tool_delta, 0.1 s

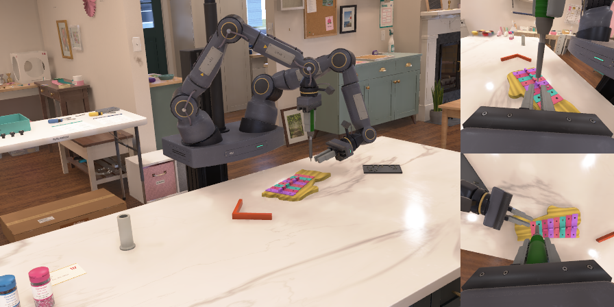R 269 449 1822, 0 100 0, -58 0 -82, 29. L 303 580 1835, -89 25 -38, -40 0 92, 12. Base. Camera 1434, -2 28 96, 100 7 0

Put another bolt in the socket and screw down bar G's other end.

R497521507501500500471 L491494463508478497497 B500500500
